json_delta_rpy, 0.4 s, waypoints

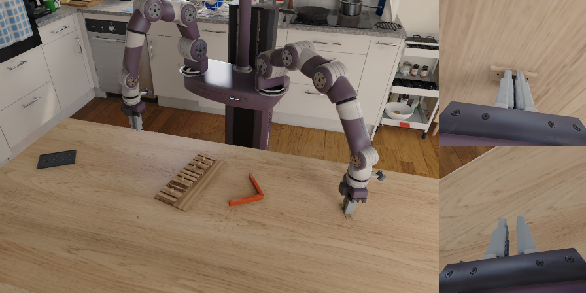R 372 -288 101, 1 0 -100, 0 100 0, 18. L 323 611 19, 0 0 -100, 84 54 0, 7. Base. Camera 1260 636 876, -71 -40 -58, -50 87 0

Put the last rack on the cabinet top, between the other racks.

{"right": {"position": {"x": -0.1, "y": -0.8, "z": -0.3}, "rotation": {"roll": 0.2, "pitch": 0.3, "yaw": 0.5}}, "left": {"position": {"x": 0.3, "y": -0.1, "z": 6.5}, "rotation": {"roll": 0.1, "pitch": -0.2, "yaw": -0.5}, "grip": 0.00}, "base": {"forward": 0.0, "left": 0.1, "turn_left": 0.0}}
